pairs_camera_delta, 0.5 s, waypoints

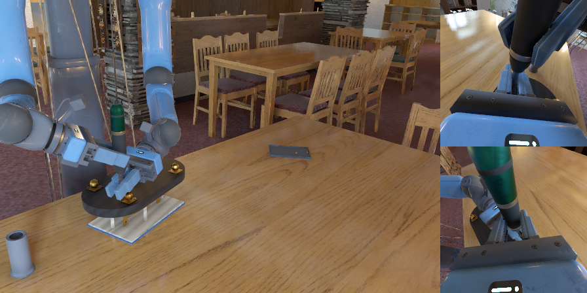R -218 21 866, 76 29 58, 46 39 -80, 30. L -230 98 880, -41 60 -69, -91 -22 35, 14. Base. Camera 573, 3 -92 -38

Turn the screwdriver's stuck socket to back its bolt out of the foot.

R: position x=+0 y=+0 z=+1 rotation rx=+0.1 ry=+0.0 rz=-0.1 grip=-30 | L: position x=+0 y=+0 z=+0 rotation rx=+0.3 ry=-0.2 rz=+0.4 grip=-14 | base forward=+0 left=+0 turn_left=+0.0
